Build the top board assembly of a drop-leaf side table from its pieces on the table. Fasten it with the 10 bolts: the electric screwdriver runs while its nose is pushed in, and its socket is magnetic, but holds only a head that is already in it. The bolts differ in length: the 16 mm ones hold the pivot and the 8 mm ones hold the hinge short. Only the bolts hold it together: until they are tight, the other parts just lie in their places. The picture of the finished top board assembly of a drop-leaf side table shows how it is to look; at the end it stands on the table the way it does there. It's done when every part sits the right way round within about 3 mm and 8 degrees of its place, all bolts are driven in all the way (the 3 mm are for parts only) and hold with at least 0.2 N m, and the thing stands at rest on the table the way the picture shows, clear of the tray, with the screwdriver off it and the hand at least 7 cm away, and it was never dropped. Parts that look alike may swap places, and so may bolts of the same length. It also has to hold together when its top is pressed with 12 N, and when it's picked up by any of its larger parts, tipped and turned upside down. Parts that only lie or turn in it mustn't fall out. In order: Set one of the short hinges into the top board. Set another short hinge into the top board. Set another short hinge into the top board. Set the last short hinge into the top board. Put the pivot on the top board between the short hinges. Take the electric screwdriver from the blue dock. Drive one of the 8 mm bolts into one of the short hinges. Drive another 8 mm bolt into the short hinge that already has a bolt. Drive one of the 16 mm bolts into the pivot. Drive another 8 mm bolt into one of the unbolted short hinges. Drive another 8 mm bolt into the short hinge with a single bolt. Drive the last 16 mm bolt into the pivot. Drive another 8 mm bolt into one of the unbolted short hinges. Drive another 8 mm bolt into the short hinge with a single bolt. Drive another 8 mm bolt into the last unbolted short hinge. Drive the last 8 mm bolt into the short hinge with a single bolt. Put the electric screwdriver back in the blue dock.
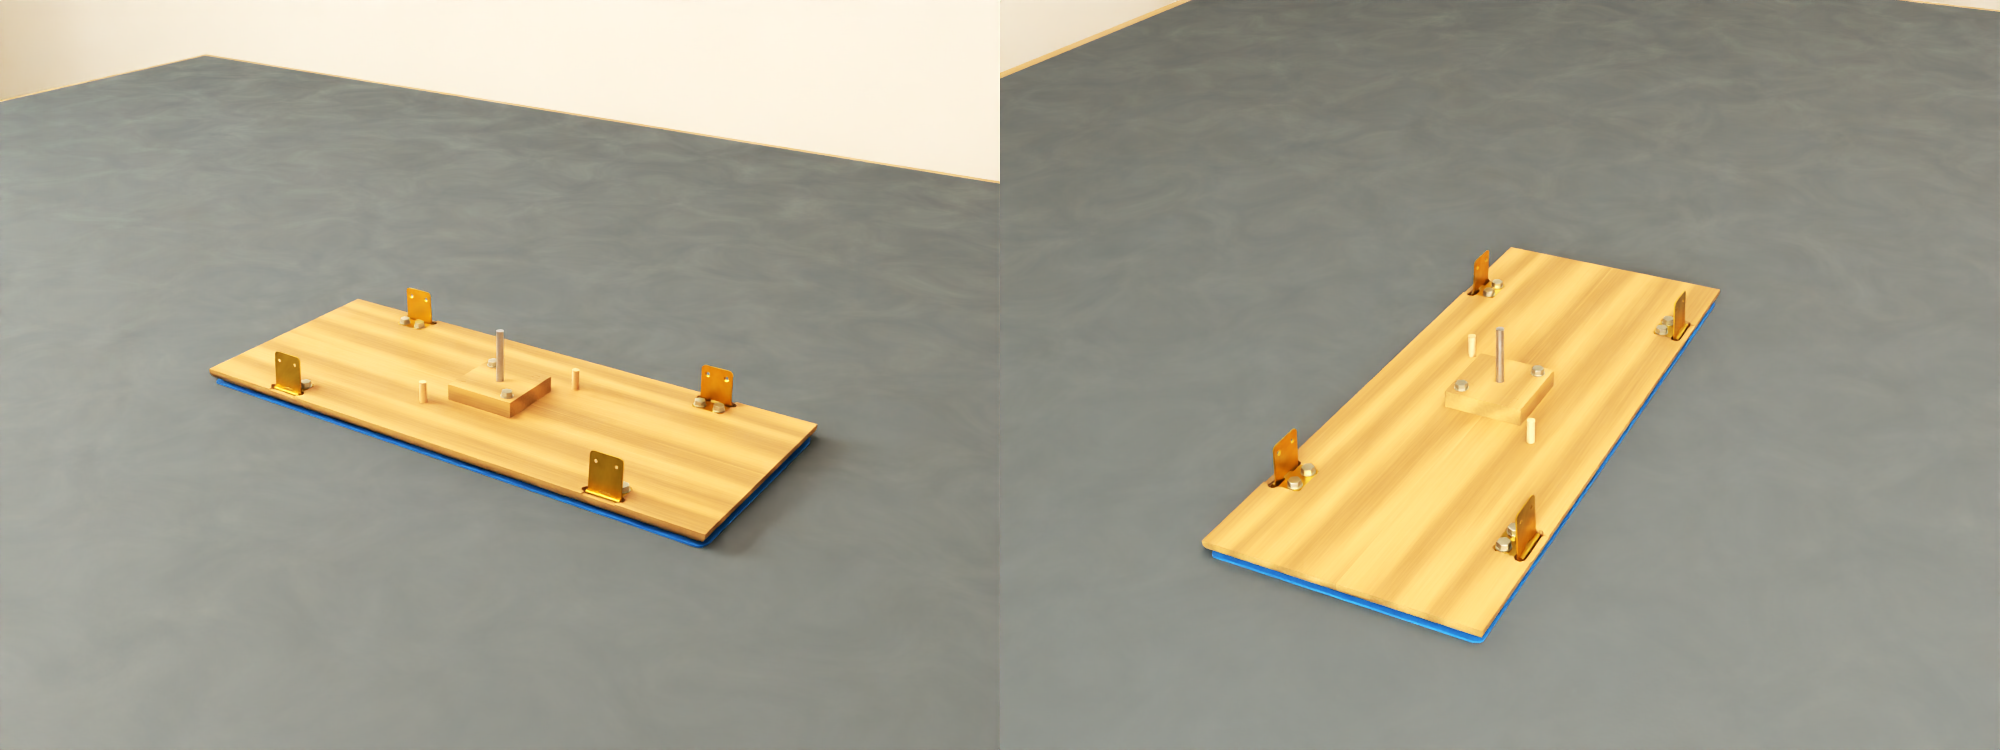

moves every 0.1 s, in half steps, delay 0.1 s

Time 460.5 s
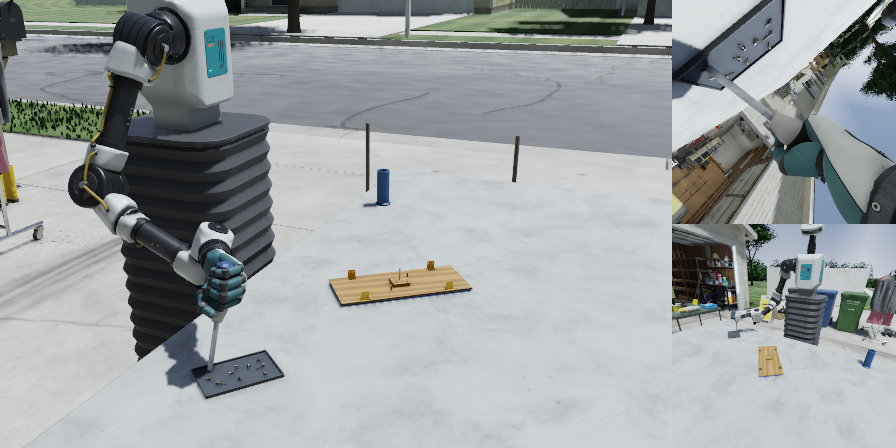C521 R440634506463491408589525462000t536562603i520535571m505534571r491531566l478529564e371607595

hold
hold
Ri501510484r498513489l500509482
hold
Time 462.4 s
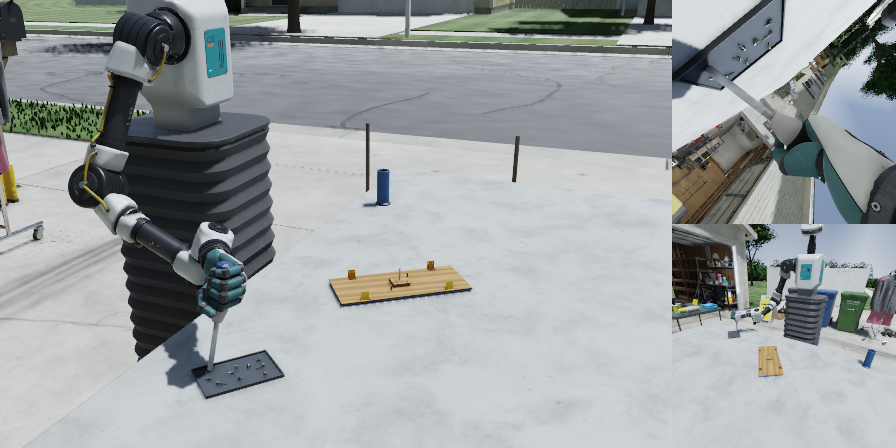C521 R440634506463491408589525462000t536562603i519535571m505534570r491531565l479529564e371607595

hold
Ri501510484l500509481
Rr499513489
hold
hold
hold
Rm500511490
Rl499509481
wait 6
Rr498513489
hold
hold
Rl500509481
R500496502500502500500i502510484m500511491
R498496500500514500500
R496498500500526500500
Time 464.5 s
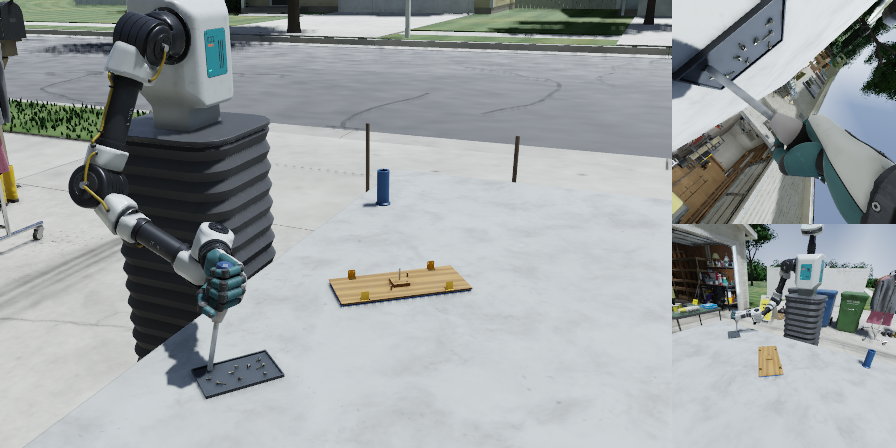C521 R440633506459490409587525458000t536562603i520535571m506534570r491530565l478529564e372608596

R494498502502534498500
R494498502502534500500
R494498502502534500500
R492498502500534500500
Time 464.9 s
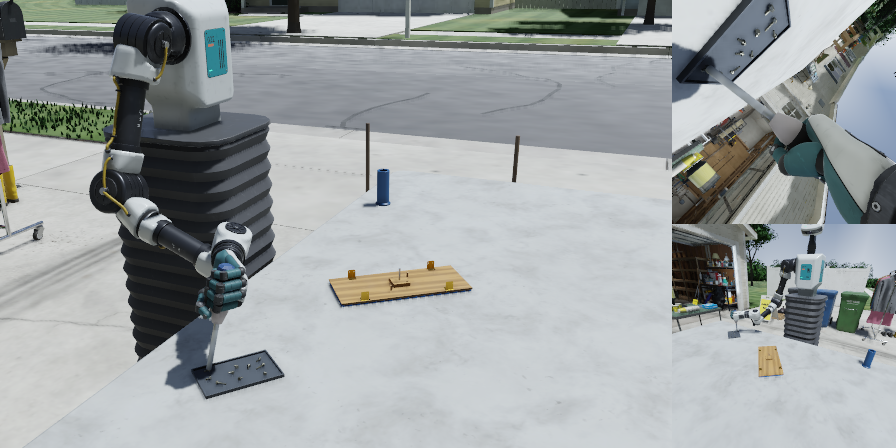C521 R437634506439490421575525439000t536562603i520535571m506534570r491530565l478529564e383611598

R492498504500536500500i501510484
R492498504500536500500
R494498504502534498500m499511490l501510481
R492496504502534498500
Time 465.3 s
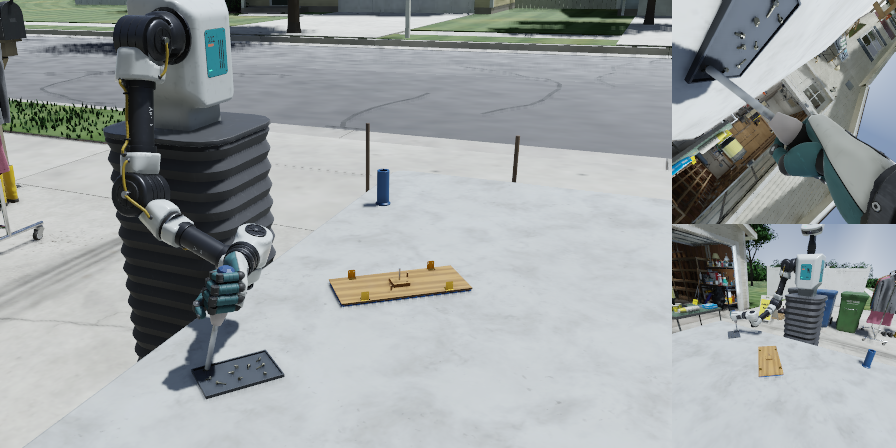C521 R435634507421491439557525422000t536562603i520535571m506534570r491530565l479529564e395612597

R492496506500534500500
R494496506500534500500
R494496504500534500500l500509481
R494496504500532500500
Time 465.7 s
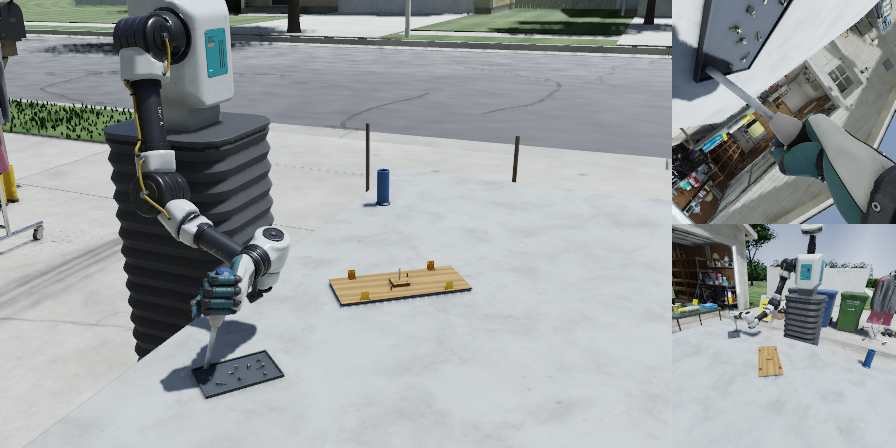C521 R432634508409490460537526411000t536562603i520535571m505534570r491531565l479530564e407611593

R496496504500522498500
Ri500510485
Rl499509481
hold
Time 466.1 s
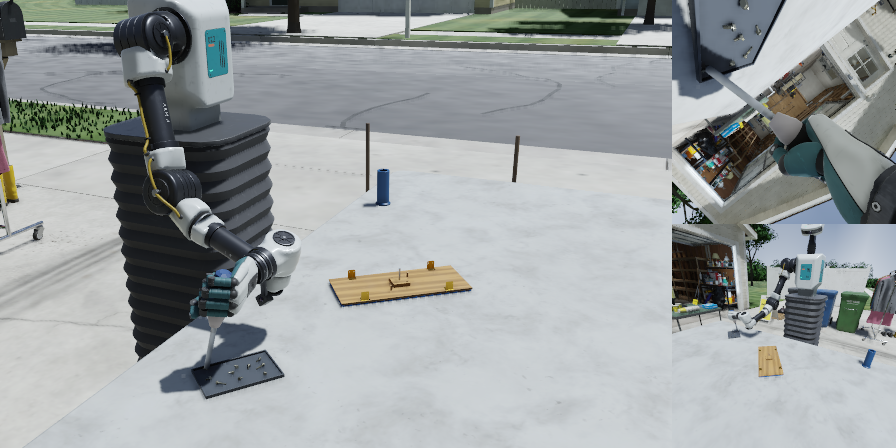C521 R432634509405491469528526407000t536562603i519535571m505534570r491530565l479529564e411609592

hold
hold
hold
hold
Ri501510484
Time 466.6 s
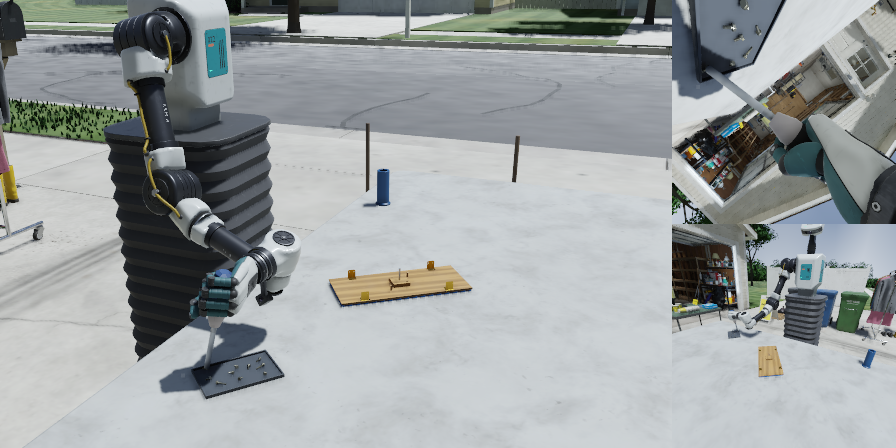C521 R432634509405491469528526408000t536562603i519535571m505534570r491530565l478529564e411609592

hold
hold
hold
R500496502500500500500m500511491
Rl500509481
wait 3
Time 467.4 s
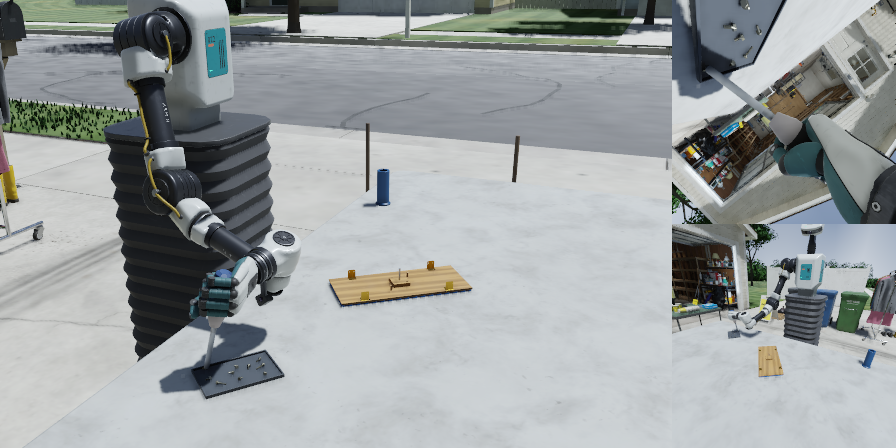C521 R432634509405490469528526408000t536562603i519535571m506534570r491530565l478529564e411609592

hold
hold
hold
Rm500511490
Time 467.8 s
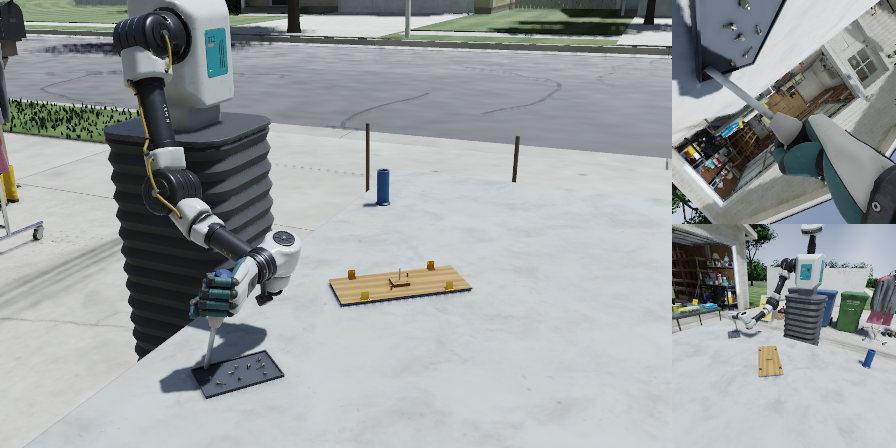C521 R432634509405490469528526408000t536562603i519535571m506534570r491530565l478529564e411609592

Rl501510481
hold
Ri502510485
hold
Rl500509481
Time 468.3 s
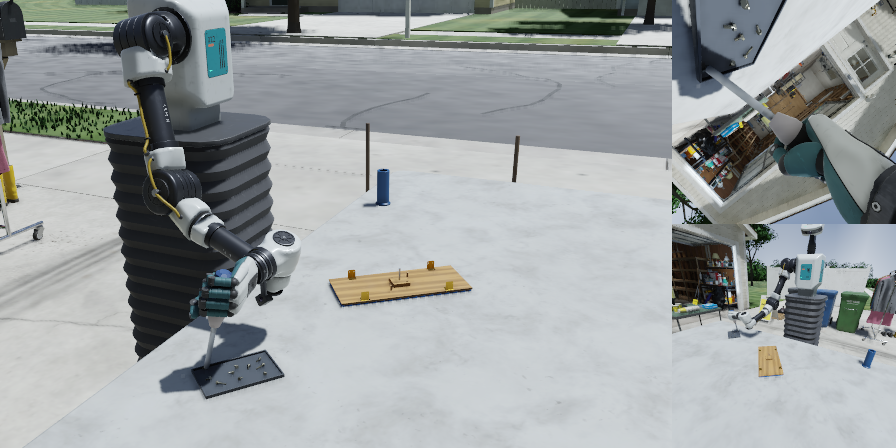C521 R432634509405490469528526408000t536562603i520535571m506534570r491531565l479530564e411609592

hold
hold
hold
Ri501510484l499509482
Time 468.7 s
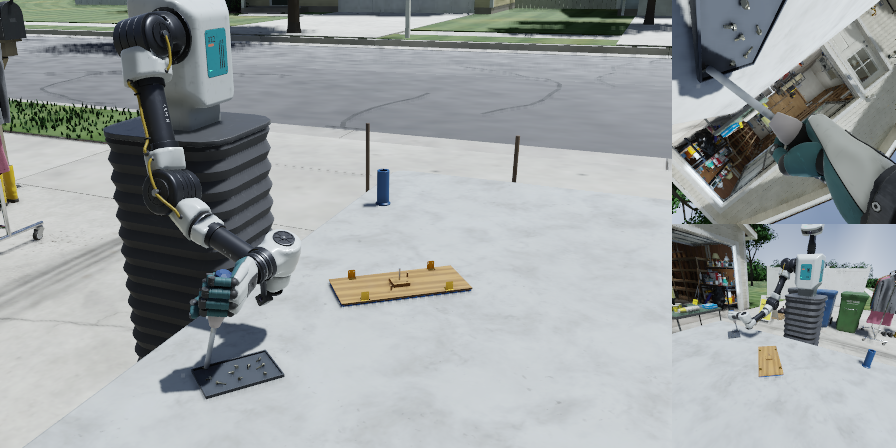C521 R432634509406490469528526408000t536562603i520535571m506534570r491531565l479529564e411609592

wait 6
Rm499511491
Ri500510484
hold
hold
Rl500509481
hold
hold
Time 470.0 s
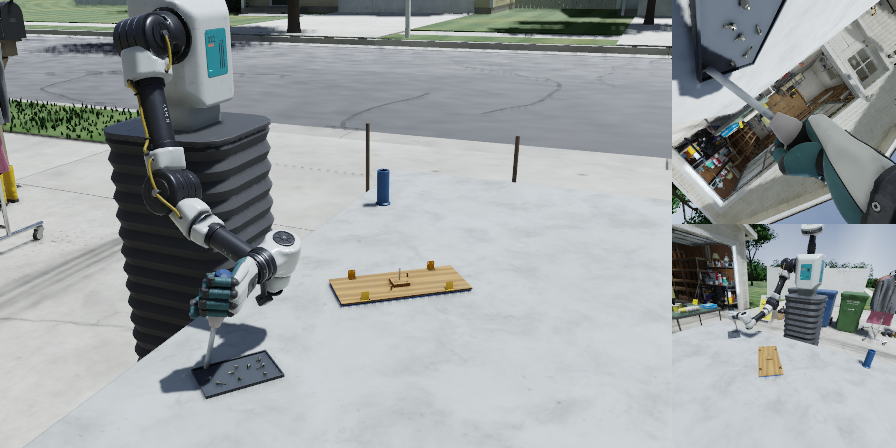C521 R432634509405490469528526408000t536562603i519535571m505534570r491531565l478529564e411609592

Rm500511490r499513489
R500492502
R500488502i501510484
R500486502
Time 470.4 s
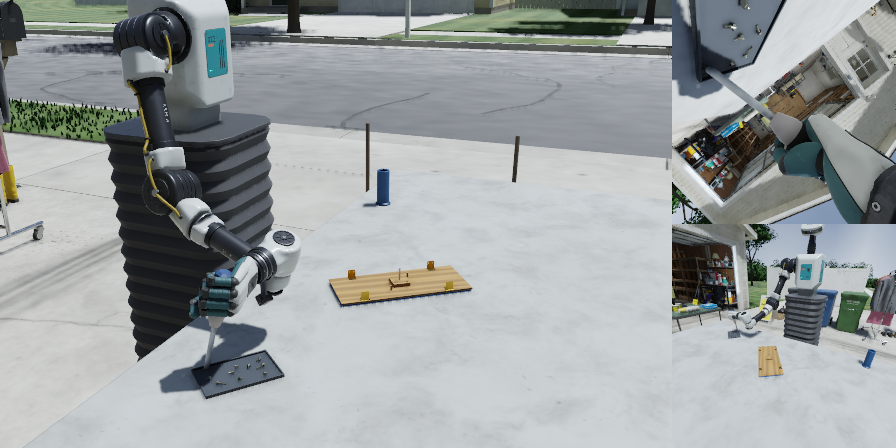C521 R432633509406490469528526408000t536562603i519535571m506534570r491531565l478529564e411609592

R502488500502498500500
R508490494506494504500
R516494487510488508500
R525498481516482513500
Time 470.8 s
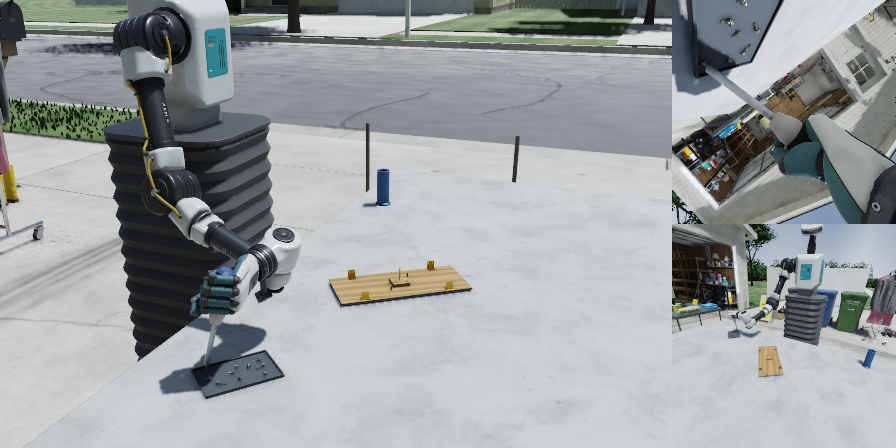C521 R434632507407488464531531410000t536562603i520535571m506534570r491531565l478529564e411609591

R531502477519478517500
R535504477521478517500
R537506479521478517500
R535508481521478517500r498513489
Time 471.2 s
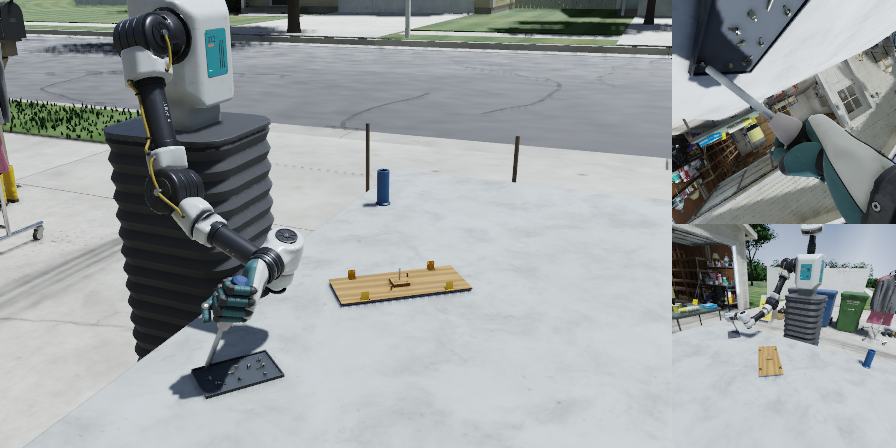C521 R441633502416483449539547421000t536562603i520535571m506534570r491531565l478529564e413608591

R535510483523476517500
R535512483521478517500
R535514485521478517500
R534516489521478517500l501510481
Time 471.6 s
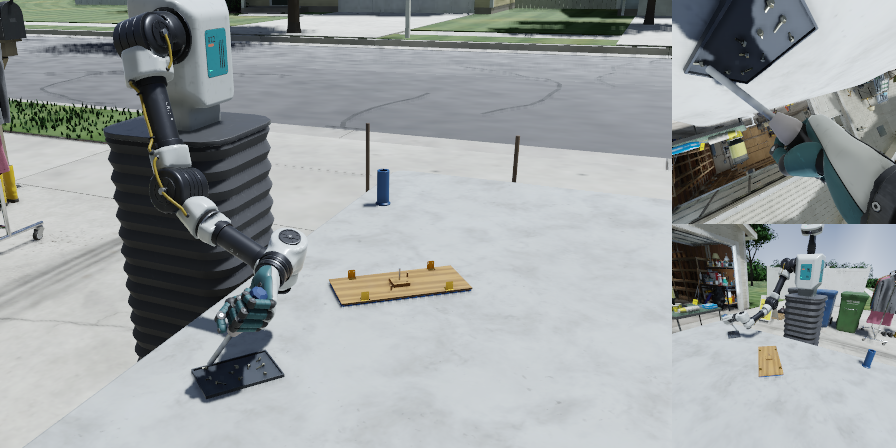C521 R449637497428481433542564436000t536562603i520535571m506534570r491531565l478529564e416608590

R534516491523476517500
R534518491523478517500
R532520493521478517500l500509481
R532522497521478517500
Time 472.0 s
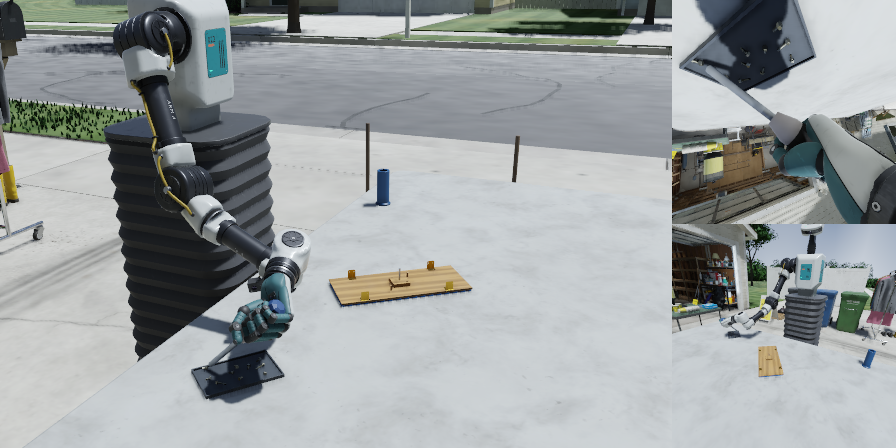C521 R457642494442484420542579454000t536562603i520535571m506534570r491531565l479530564e419607590

R530522501521478517500
R530522503523478517500
R530524503523476517500
R528524505523478517500l499509481
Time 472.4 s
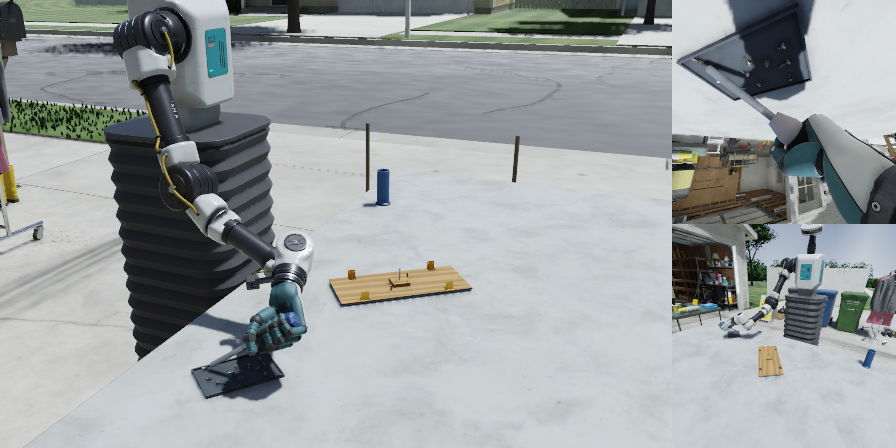C521 R464648494458491410537589474000t536562603i520535571m506534570r491531565l479530564e421606590

R526526507523478519500i502510484
R526528509521478517500
R524526511519480515500
R516518511516484513500
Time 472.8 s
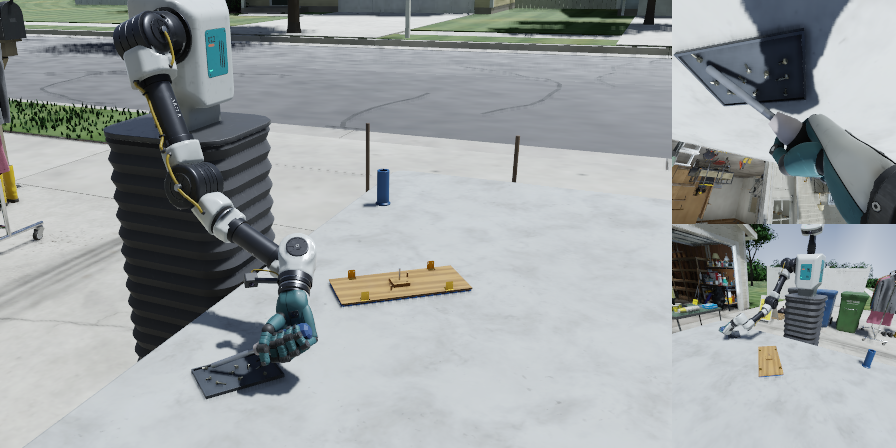C521 R470655495473500404527596492000t536562603i520535571m506534570r491531565l478529564e424605591

R510508508512490508500i501510484
hold
R500496504
Rm499511491
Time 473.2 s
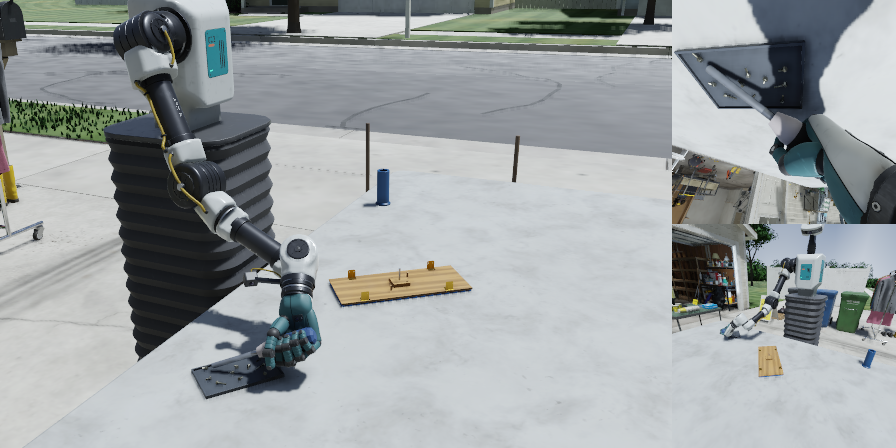C521 R472657496477503403524597498000t536562603i520535571m505534570r491531565l478529564e425605591

hold
R500496502502500500500
hold
hold
Rl500509482
hold
hold
Rm500511490
hold
hold
Ri500510484
hold
hold
Ri501510484l500509481
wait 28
Ri502510484
hold
R496496498500504500500
R490496488500512500500
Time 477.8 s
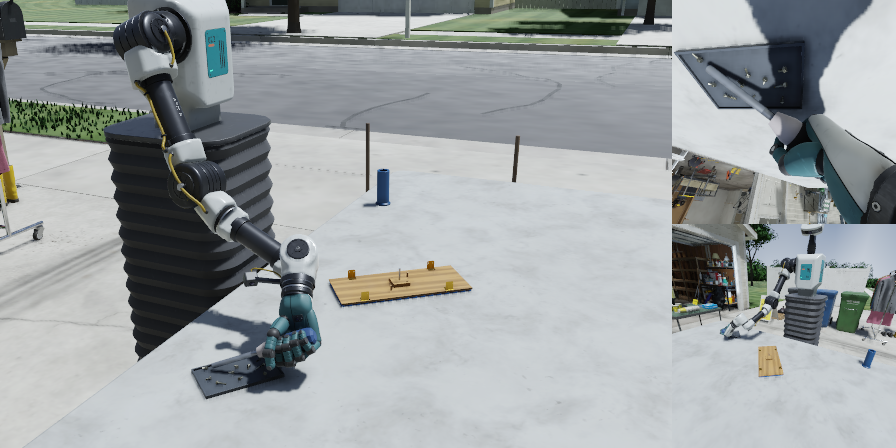C521 R471657496476504403523597498000t536562603i520535571m506534570r491531565l478529564e425605591

R485498479502520500500
R481500475502522500500i501510484
R483502479502520500500
R486502492
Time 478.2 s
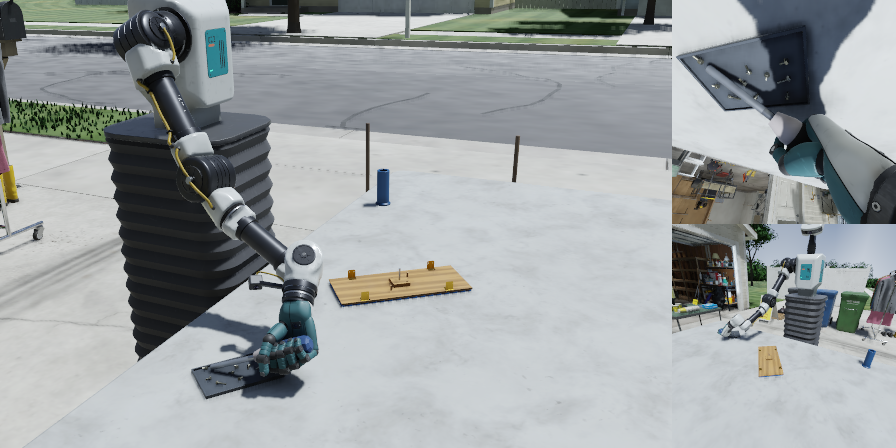C521 R468658491462503407522597494000t536562603i520535571m506534570r491531565l478529564e433599585

R492502504
R492502508
hold
R494498506
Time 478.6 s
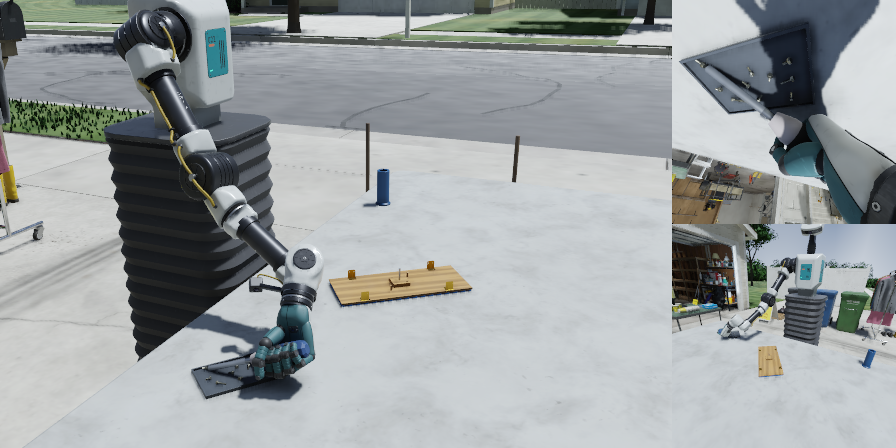C521 R466659491461504408522597495000t536562603i520535571m506534570r491531565l478529564e433599585

R496498510500496498500i501510484
R501498524500482498500
R511496536500470498500
R508496544498464498500
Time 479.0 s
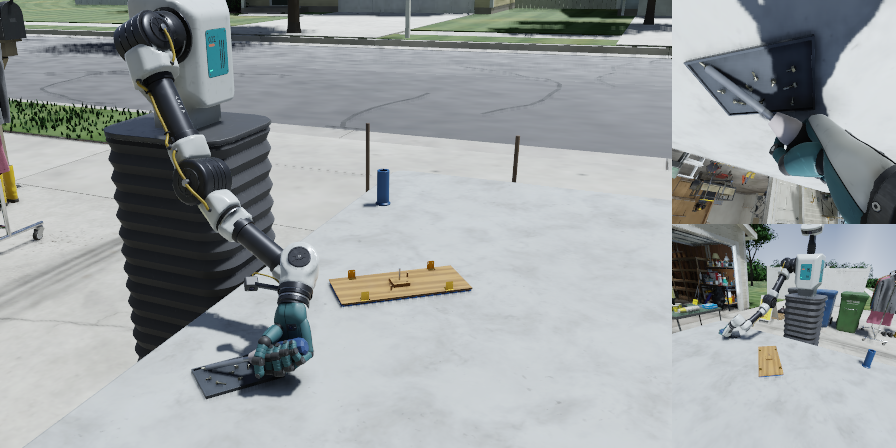C521 R467659495472505404522598498000t536562603i520535571m506534570r491531565l478529564e425605590

R508494542498464496500
R506496544500464496500
R505496540500468496500
R497496530498476498500m499511491
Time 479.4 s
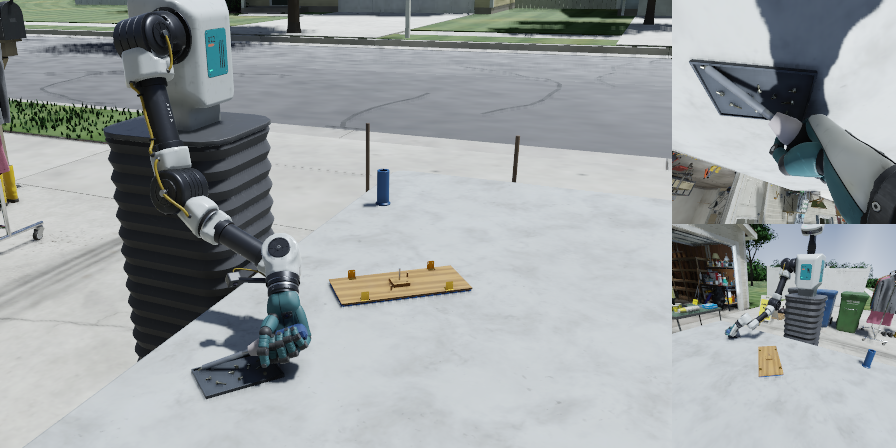C521 R470659503497505400523597504000t536562603i520535571m506534570r491531565l478529564e411611597

R493498518498486498500
R492498506500494498500
R492496500
hold
